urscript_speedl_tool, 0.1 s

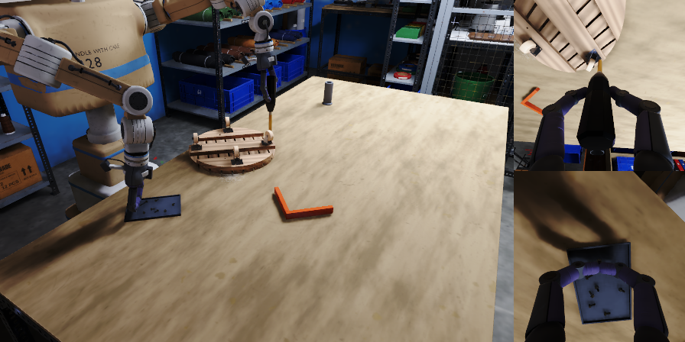R -335 594 802, -18 98 0, -4 0 100, 0, tips 0 -7 130, 0 6 131. L 45 412 1188, 14 99 -9, 40 2 92, 26, tips 0 20 144, 0 -22 146. Base. Camera 606, 0 51 86, 100 0 0

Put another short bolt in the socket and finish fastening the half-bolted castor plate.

speedl(in_tool([0.000, 0.000, 0.000, 0.00, 0.00, 0.00]), a=5) # right
rq_move(255) # right
set_thumb([0.000, 0.000, 0.000]) # right
set_index([0.000, 0.000, 0.000]) # right
speedl(in_tool([0.000, 0.006, -0.025, 0.00, 0.00, 0.00]), a=5) # left
rq_move(233) # left
set_thumb([0.000, 0.000, 0.000]) # left
set_index([0.000, 0.000, 0.000]) # left
set_base([0.000, 0.000, 0.00])
